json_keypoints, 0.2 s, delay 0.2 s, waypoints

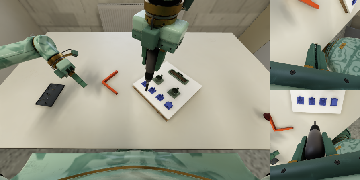R 402 -51 299, 0 0 -100, -57 -82 0, 34. L 443 248 126, -40 -59 -70, -42 -56 72, 2. Base. Head 0 58. Camera 172 0 512, 53 0 -85, 0 -100 0
{"right": {"points": [402.1, -51.2, 418.8, 417.0, -28.8, 298.8, 386.1, -73.0, 298.8]}, "left": {"points": [490.9, 319.1, 209.9, 438.0, 241.8, 134.2, 447.0, 253.8, 118.6]}, "base": [0.0, 0.0, 0.000], "head": [0.000, 1.013]}

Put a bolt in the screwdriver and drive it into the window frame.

{"right": {"points": [402.0, -26.9, 431.1, 407.2, -18.4, 311.1, 395.6, -34.6, 311.1]}, "left": {"points": [494.6, 262.9, 186.8, 429.0, 176.5, 134.5, 443.8, 175.6, 121.1]}, "base": [0.0, 0.1, 0.000], "head": [0.003, 1.013]}
